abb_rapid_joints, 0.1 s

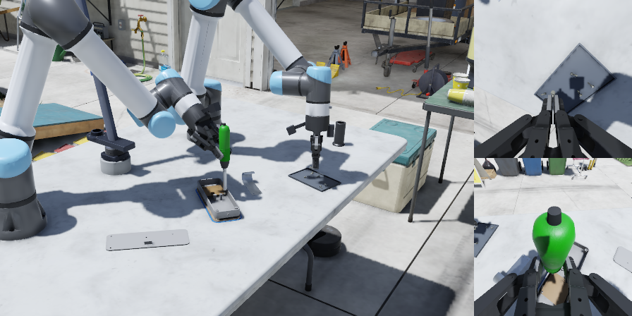R joints 57 22 119 172 135 49, 402 46 157, 79 -8 -61, -10 -100 1, 31. L joints -6 14 120 140 81 19, 586 306 78, 11 -14 -98, -41 89 -17, 2. Camera 1243 -1134 758, -51 76 -40, 83 56 2
T_ROB_R: MoveAbsJ [57.1,21.8,119.4,171.6,134.5,49.5], vmax, fine, tool0;
T_ROB_R: g_MoveTo 31.5;
T_ROB_L: MoveAbsJ [-6.3,14.1,119.6,139.5,81.3,19.1], vmax, fine, tool0;
T_ROB_L: g_MoveTo 1.7;

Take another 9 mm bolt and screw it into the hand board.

T_ROB_R: MoveAbsJ [57.1,21.7,119.4,171.6,134.6,49.5], vmax, fine, tool0;
T_ROB_R: g_MoveTo 21.7;
T_ROB_L: MoveAbsJ [-8.1,12.1,119.7,134.7,75.1,23.8], vmax, fine, tool0;
T_ROB_L: g_MoveTo 0.0;
